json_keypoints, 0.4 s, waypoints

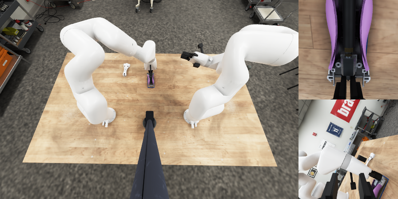R 459 -252 223, 28 96 5, 44 -7 -90, 33. L 453 -3 47, 1 -3 -100, -5 100 -3, 6. Camera -104 1 782, 36 0 -93, 1 -100 0
{"right": {"points": [426.4, -367.2, 216.6, 447.8, -250.0, 247.0, 471.0, -254.0, 199.3]}, "left": {"points": [451.9, 0.6, 166.5, 452.2, 9.5, 46.2, 453.5, -15.9, 47.0]}}

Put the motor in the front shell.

{"right": {"points": [426.6, -367.1, 216.6, 448.0, -249.9, 246.9, 471.3, -253.9, 199.3]}, "left": {"points": [452.1, 1.2, 162.5, 452.4, 7.4, 42.3, 453.4, -12.6, 42.9]}}
